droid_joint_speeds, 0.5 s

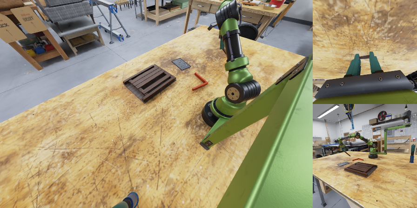R joints 25 52 -51 65 -11 95 63, 265 -440 155, -34 -13 -93, 37 -93 0, 28. Camera 32 450 536, 41 -40 -82, -69 -72 0

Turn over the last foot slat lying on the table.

[0.00, 0.18, 0.16, 0.19, 0.55, -0.46, 0.15, 0.71]
